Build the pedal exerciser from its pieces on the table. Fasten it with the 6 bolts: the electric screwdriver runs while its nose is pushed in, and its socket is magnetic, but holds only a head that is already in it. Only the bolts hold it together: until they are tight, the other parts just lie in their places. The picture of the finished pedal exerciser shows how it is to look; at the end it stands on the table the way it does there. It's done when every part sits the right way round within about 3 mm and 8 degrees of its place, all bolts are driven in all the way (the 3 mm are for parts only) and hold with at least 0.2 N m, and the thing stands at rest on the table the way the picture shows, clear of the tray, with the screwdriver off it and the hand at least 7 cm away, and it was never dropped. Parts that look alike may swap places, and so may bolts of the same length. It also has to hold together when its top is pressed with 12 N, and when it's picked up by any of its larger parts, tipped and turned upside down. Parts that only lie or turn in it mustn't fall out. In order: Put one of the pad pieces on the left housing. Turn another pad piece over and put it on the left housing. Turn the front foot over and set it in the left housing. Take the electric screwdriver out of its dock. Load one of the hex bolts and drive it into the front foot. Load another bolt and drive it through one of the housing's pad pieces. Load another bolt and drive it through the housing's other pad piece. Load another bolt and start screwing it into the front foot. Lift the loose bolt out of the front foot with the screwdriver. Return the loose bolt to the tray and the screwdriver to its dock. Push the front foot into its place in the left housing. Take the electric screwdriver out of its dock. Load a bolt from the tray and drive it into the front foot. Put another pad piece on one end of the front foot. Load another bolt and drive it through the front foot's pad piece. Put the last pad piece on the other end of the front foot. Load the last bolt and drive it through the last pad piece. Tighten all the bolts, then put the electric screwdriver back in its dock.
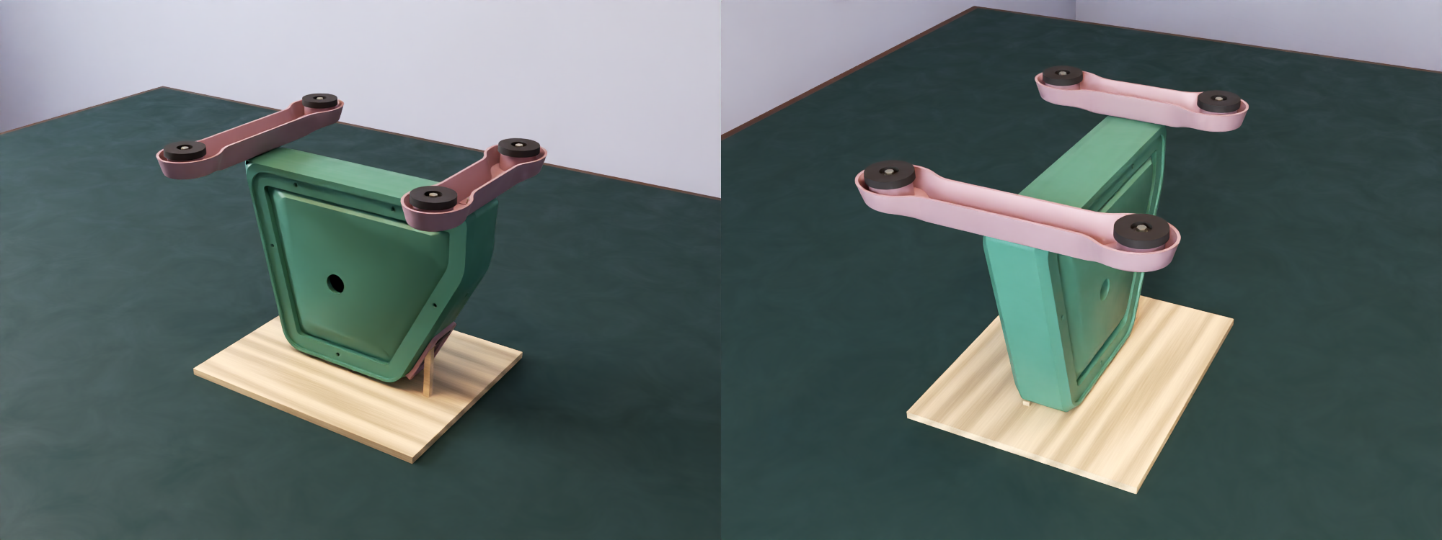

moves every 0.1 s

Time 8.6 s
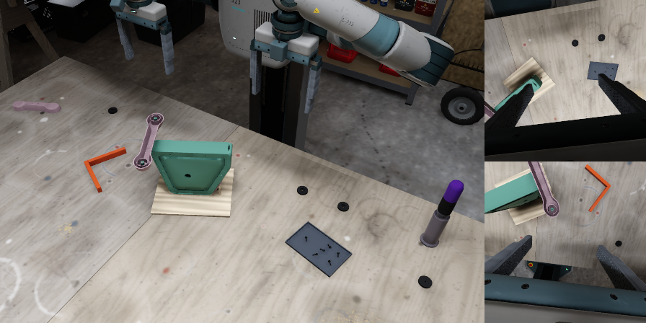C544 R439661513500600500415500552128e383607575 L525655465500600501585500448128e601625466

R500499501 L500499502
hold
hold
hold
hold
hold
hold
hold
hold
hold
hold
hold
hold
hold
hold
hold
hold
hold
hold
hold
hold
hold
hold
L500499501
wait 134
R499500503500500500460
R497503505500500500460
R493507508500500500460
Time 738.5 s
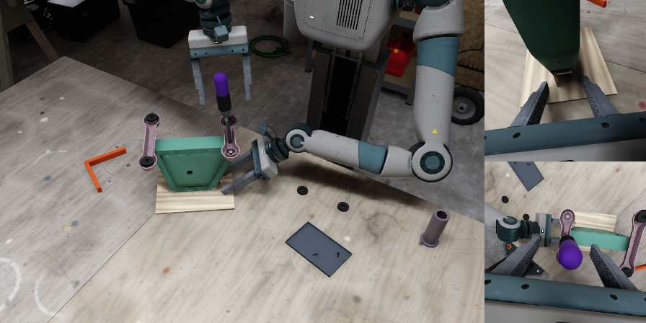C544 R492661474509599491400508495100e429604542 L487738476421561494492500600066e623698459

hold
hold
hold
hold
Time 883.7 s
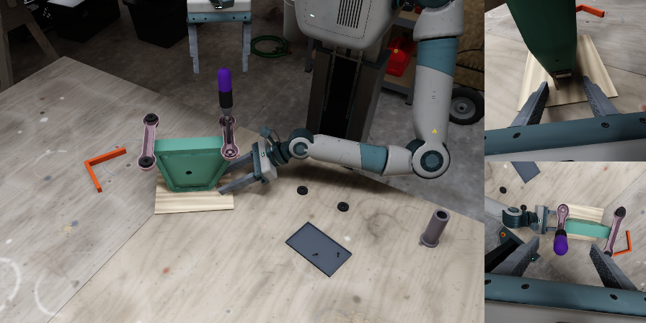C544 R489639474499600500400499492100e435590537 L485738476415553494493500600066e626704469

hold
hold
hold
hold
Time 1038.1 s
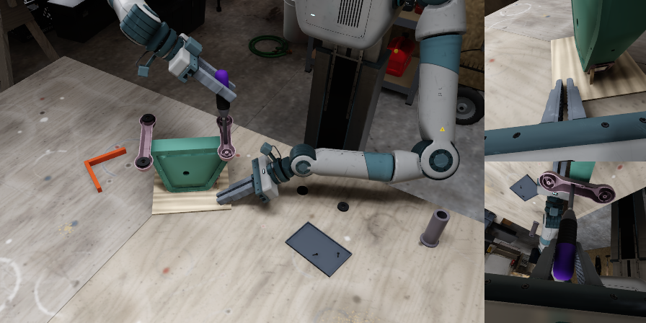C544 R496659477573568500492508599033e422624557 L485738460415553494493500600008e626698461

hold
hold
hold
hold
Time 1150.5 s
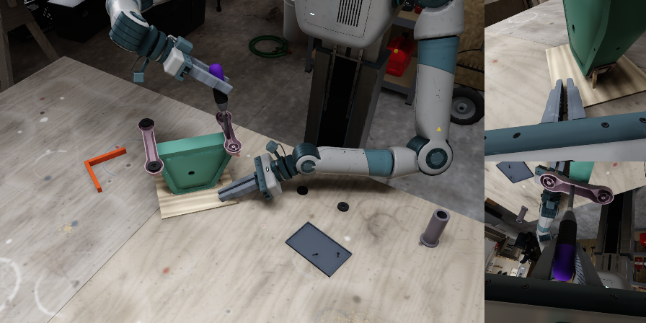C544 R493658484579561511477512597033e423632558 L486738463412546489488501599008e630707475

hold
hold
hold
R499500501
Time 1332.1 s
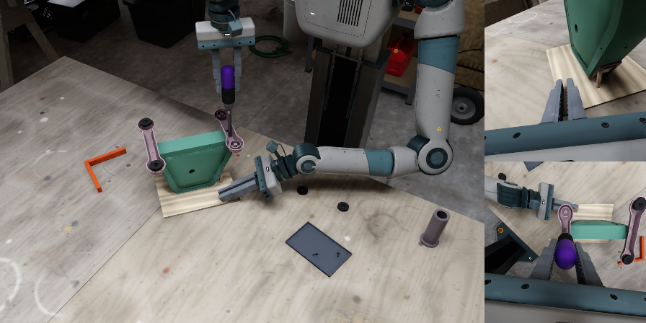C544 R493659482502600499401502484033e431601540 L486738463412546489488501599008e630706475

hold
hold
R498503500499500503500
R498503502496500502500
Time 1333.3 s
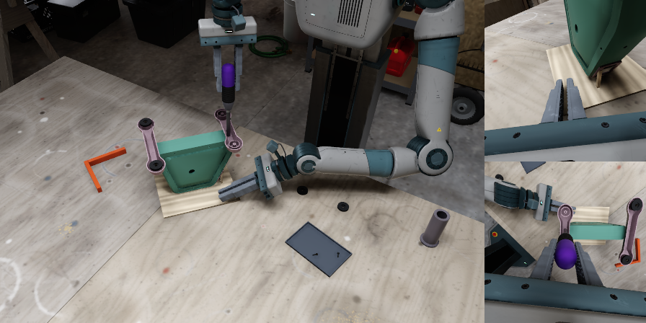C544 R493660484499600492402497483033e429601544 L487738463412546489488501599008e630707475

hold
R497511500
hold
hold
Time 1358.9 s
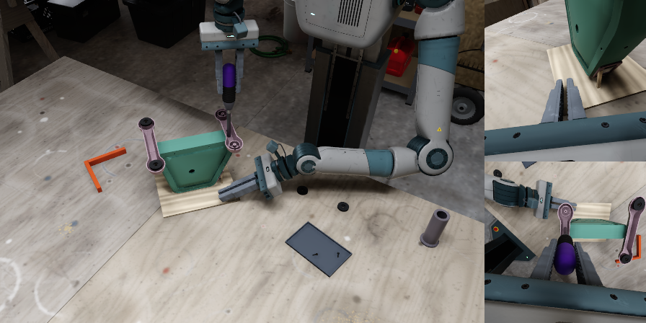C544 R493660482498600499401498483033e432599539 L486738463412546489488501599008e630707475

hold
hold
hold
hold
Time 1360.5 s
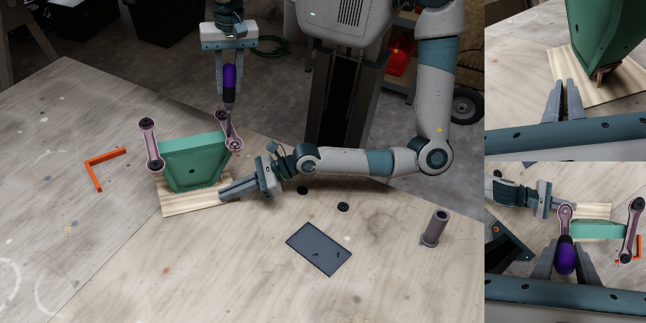C544 R493660482498600499401498483033e432599539 L486738463412546489488501599008e630707475

hold
hold
hold
hold
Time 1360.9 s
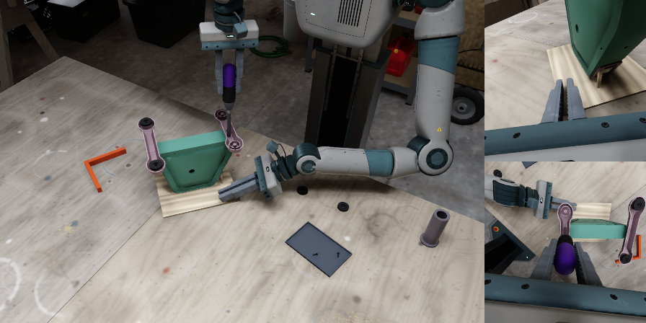C544 R493660482498600499401498483033e432599539 L486738463412546489488501599008e630707475

hold
R498500499
R498500498501500500500
R500500497503500503500
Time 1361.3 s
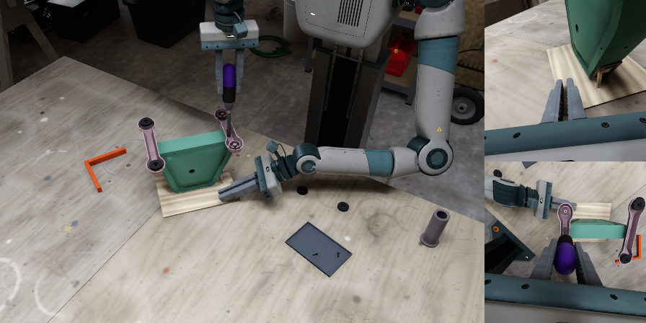C544 R494660482498600499401498483033e432599539 L486738463412546489488501599008e630707475

R501500496504500505500
R503500496
R503502496503500504500
R501505497
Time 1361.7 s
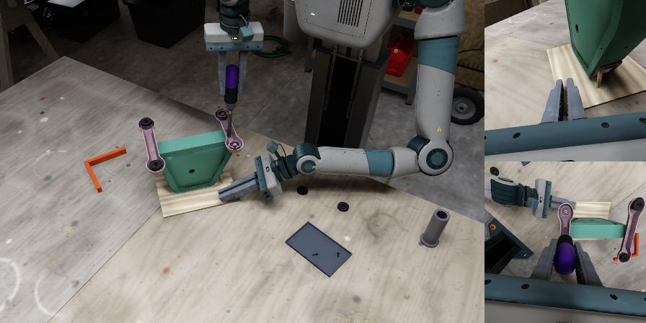C544 R495660481495600502402495483033e434598535 L486738463412546489488501599008e630707475

R499508498
R498510498
R498510498
R498508498501501501500
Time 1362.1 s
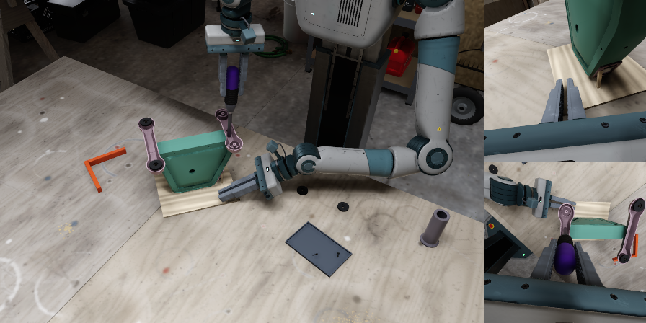C544 R495661481494600502402494482033e435598534 L486738463412546489488501599008e630707475

hold
hold
hold
hold
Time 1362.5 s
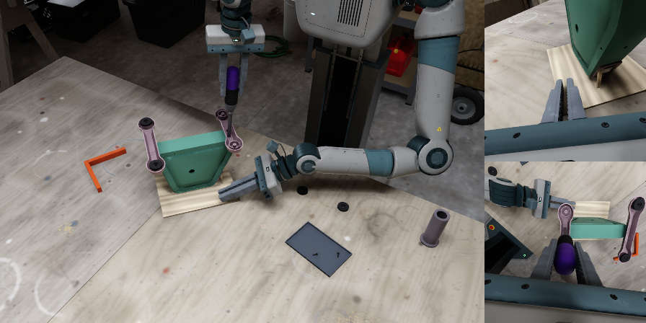C544 R495661481494600502401494484033e435598534 L486738463412546489488501599008e630707475

R497506499501500500500
R495502499500500498500
R493498500499500497500
R491496502499500495500
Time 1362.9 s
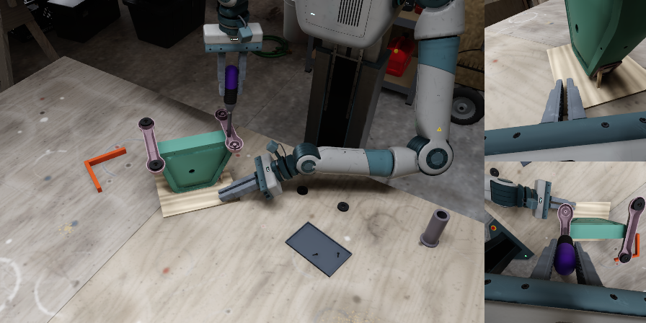C544 R495661481495600501401496484033e434599536 L486738463412546489488501599008e630707475

R491497502499500496500
R493499501499500497500
hold
hold
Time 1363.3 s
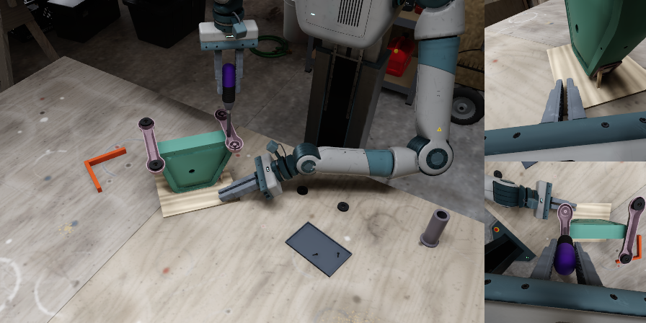C544 R493660482499600499401498484033e431600539 L486738463412546489488501599008e630707475

hold
hold
R496500499501500499500
hold
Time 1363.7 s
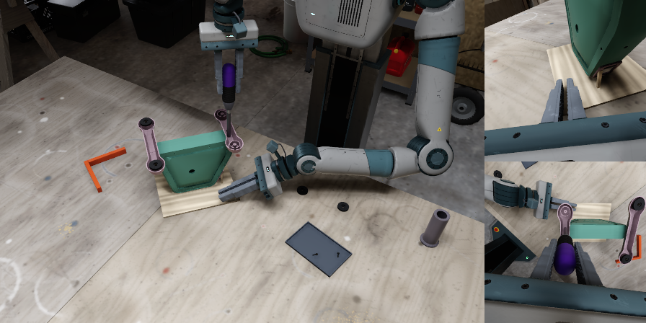C544 R493660482498600499401498484033e431600539 L486738463412546489488501599008e630707475

hold
hold
hold
hold
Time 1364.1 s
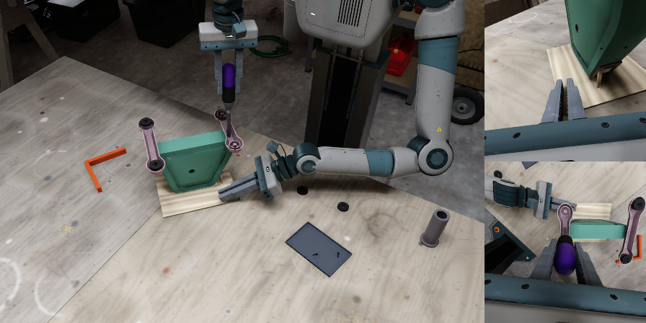C544 R493660482499600499401499484033e431600539 L486738463412546489488501599008e630707475

hold
hold
hold
hold
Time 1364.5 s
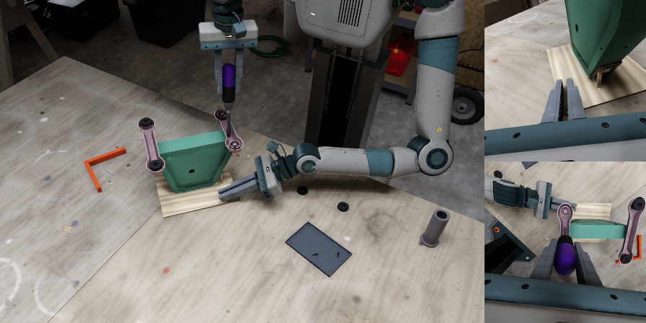C544 R493660482499600499401499484033e431600539 L486738463412546489488501599008e630707475

hold
hold
hold
hold
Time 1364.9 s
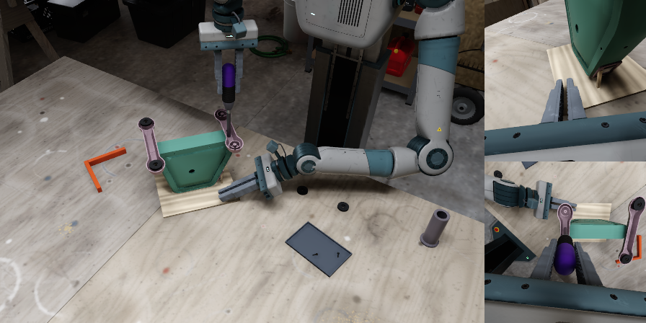C544 R493660482499600499401499484033e431600539 L486738463412546489488501599008e630707475

hold
hold
hold
hold
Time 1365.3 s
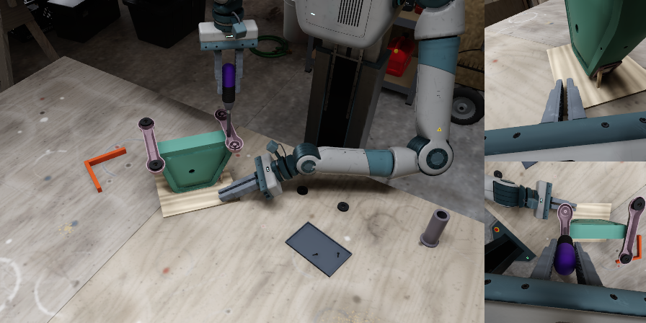C544 R493660482499600499401499484033e431600539 L486738463412546489488501599008e630707475

hold
hold
hold
hold
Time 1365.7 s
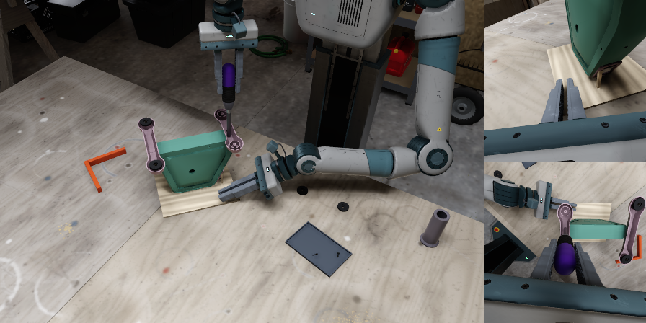C544 R493660482499600499401498484033e431600539 L486738463412546489488501599008e630707475

hold
hold
hold
hold
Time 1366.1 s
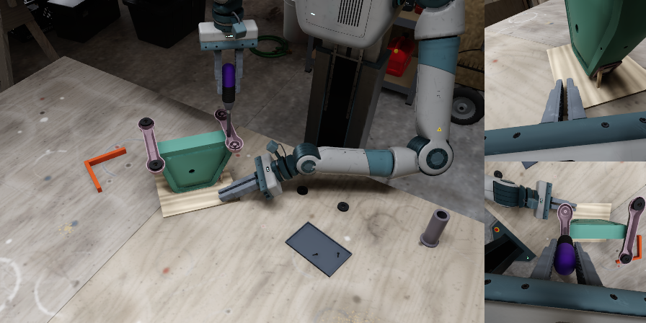C544 R493660482499600499401499484033e431600539 L486738463412546489488501599008e630707475

hold
R497500499502500501500
R499500498503500504500
R501500497504500506500
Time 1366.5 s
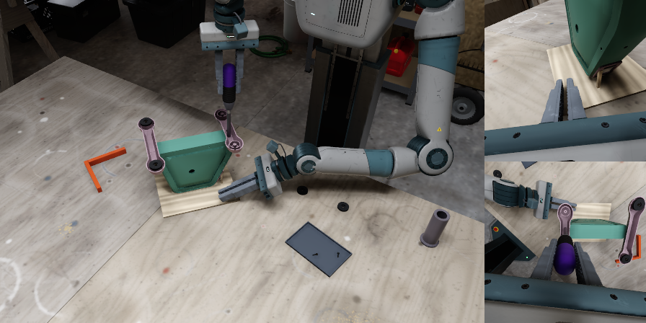C544 R494660482498600500401498484033e432599539 L486738463412546489488501599008e630707475

R503501496
R504502497
R503504498502500503500
R501507499
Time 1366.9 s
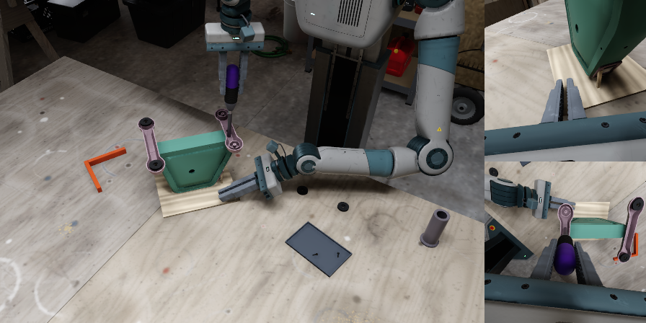C544 R495660481494600501401494484033e434598535 L486738463412546489488501599008e630707475

R500509499
R499510499
hold
hold
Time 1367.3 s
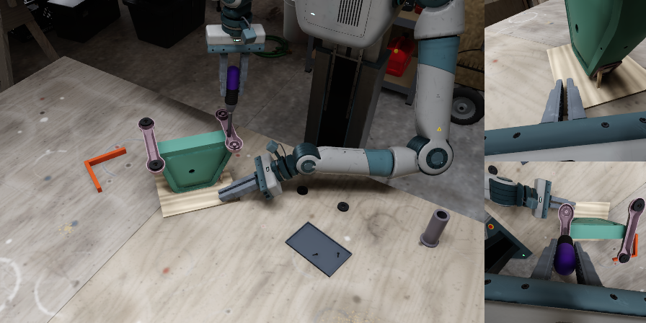C544 R495661481493600501402494483032e435599534 L486738463412546489488501599008e630707475

hold
hold
R498508499
R498505500
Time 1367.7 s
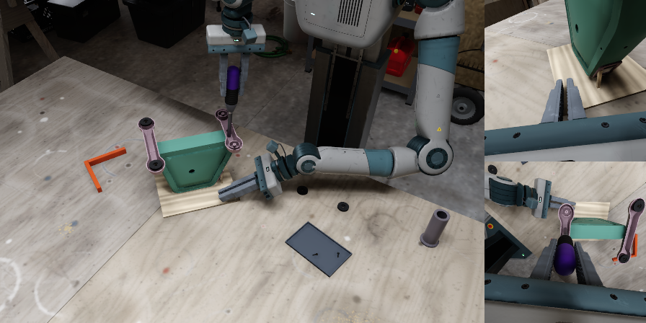C544 R495661481493600502402493482033e435599534 L486738463412546489488501599008e630707475

R496500501500502498500
R494497502499501496500e492498512
R492495502498501494500 Le495501501
R492496501498502495500
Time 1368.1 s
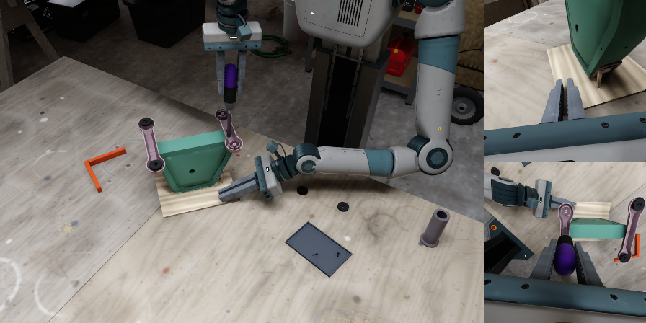C544 R494660482496600500401496483033e433598537 L486738463412546489488501599008e630706475

R494498500499501496500
hold
hold
hold
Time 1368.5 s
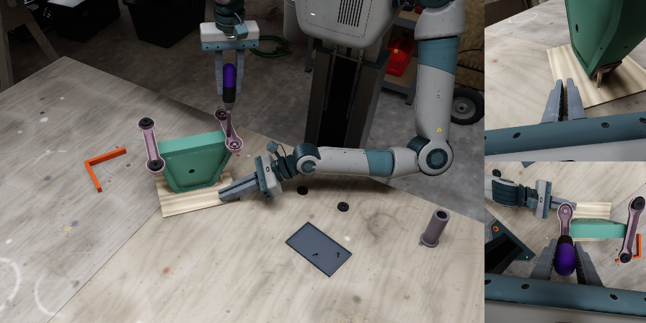C544 R494660482498600500401498484033e432599538 L486738463412546489488501599008e630707475

hold
hold
hold
hold
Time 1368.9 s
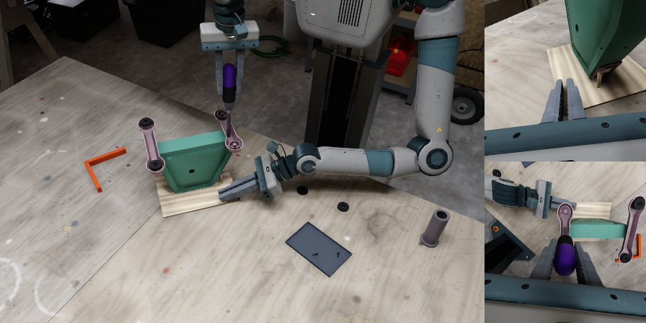C544 R494660482498600500401498484033e432599538 L486738463412546489488501599008e630707475

hold
hold
hold
hold
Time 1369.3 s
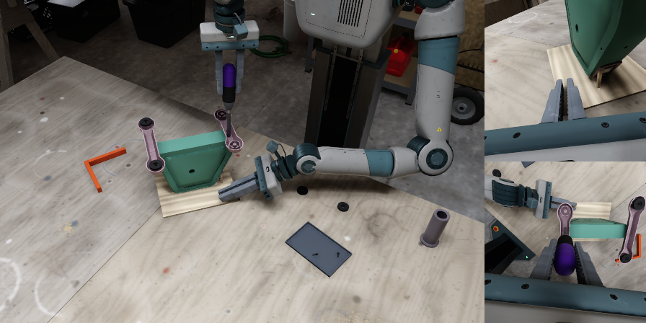C544 R494660482498600500401498484033e432599538 L486738463412546489488501599008e630707475

hold
hold
hold
hold
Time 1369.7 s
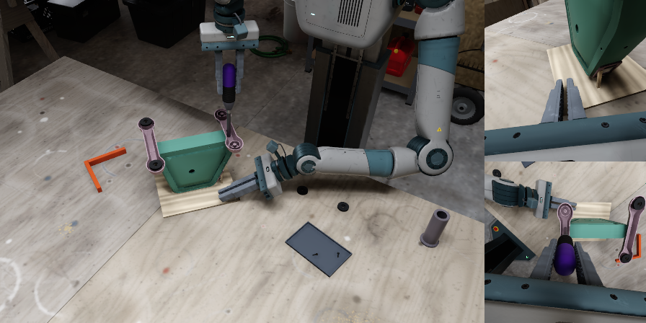C544 R493660482498600500401498484033e432599538 L486738463412546489488501599008e630707475

hold
hold
hold
hold
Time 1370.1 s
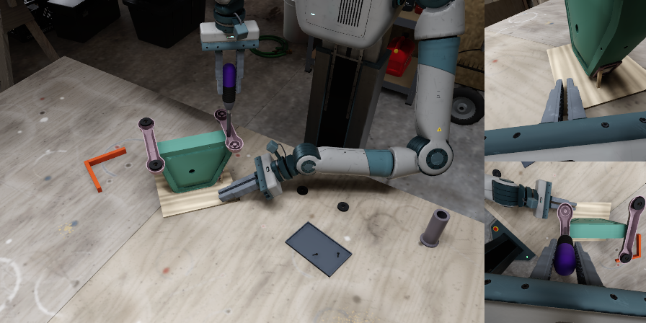C544 R494660482498600500401498484033e432599538 L486738463412546489488501599008e630707475

hold
hold
hold
hold
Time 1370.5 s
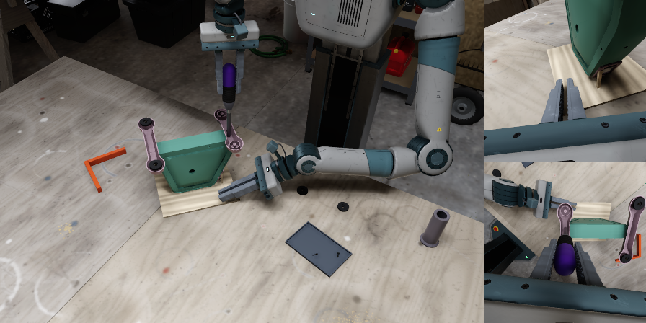C544 R493660482498600500401498484033e432599538 L486738463412546489488501599008e630707475

hold
hold
hold
hold
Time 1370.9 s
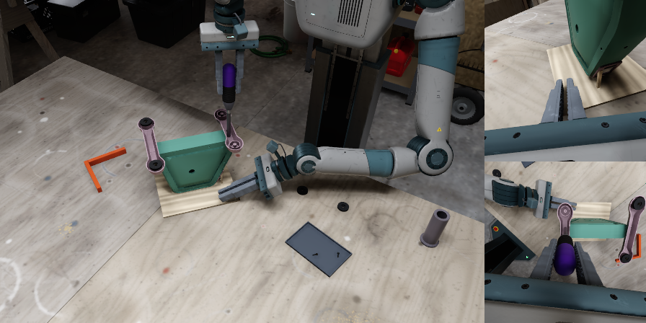C544 R493660482498600500401498484033e432599538 L486738463412546489488501599008e630707475

hold
hold
R498498497503500501500
R500498495505500503500
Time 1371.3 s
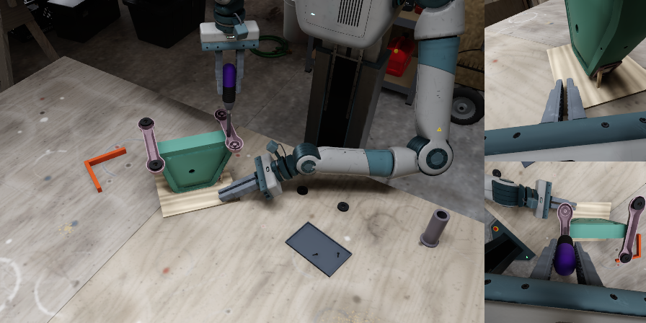C544 R494660482497600500401497484033e432599538 L486738463412546489488501599008e630707475

R502498494505500504500
R502499493
R501501495
R500504497
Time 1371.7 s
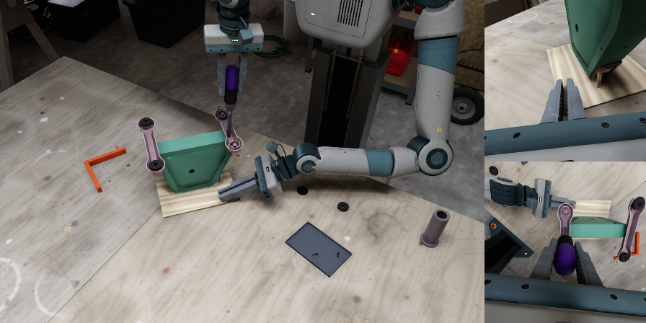C544 R495660480494600504401495484033e435598534 L486738463412546489488501599008e630707475

R499507498
R499509498
hold
R499507498
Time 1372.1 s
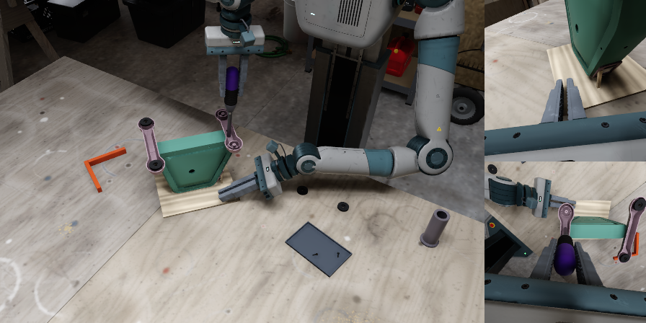C544 R495661480494600504402495483033e435599533 L486738463412546489488501599008e630707475

hold
hold
R499506498
R498504498
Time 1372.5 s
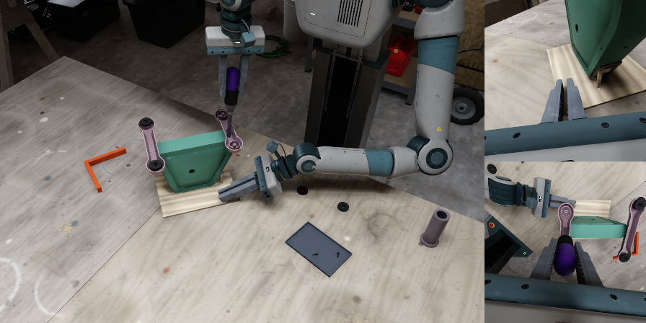C544 R495661481493600504402494483033e436599533 L486738463412546489488501599008e630707475

R497500499499500498500
R495496501498500496500
R493495502497500495500
R493496503496500495500
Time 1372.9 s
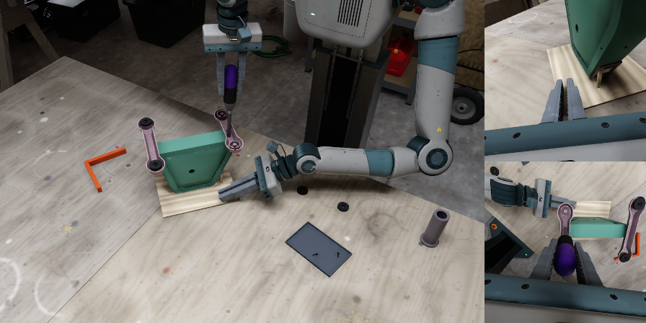C544 R494660481496600503401496484033e434599535 L486738463412546489488501599008e630707475

R494498502497500496500
hold
hold
hold
